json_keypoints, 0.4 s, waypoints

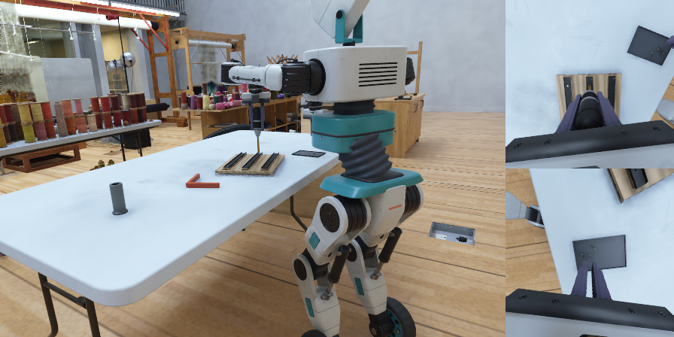R 491 -184 62, 0 -1 -100, 98 20 0, 10. L 564 107 162, 1 0 -100, -57 -82 0, 37. Base. Camera -877 878 409, 86 -44 -26, -47 -88 -5
{"right": {"points": [491.4, -183.4, 182.4, 476.4, -187.1, 62.4, 505.8, -181.0, 62.3]}, "left": {"points": [563.8, 107.5, 282.3, 548.1, 83.7, 162.3, 580.9, 130.5, 162.3]}, "base": [0.0, 0.0, 0.000]}

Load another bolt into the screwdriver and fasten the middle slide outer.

{"right": {"points": [491.1, -183.5, 182.6, 476.1, -187.2, 62.6, 505.6, -181.1, 62.5]}, "left": {"points": [567.3, 105.3, 284.1, 558.3, 92.8, 164.1, 575.6, 117.5, 164.0]}, "base": [-0.3, 0.0, 0.000]}
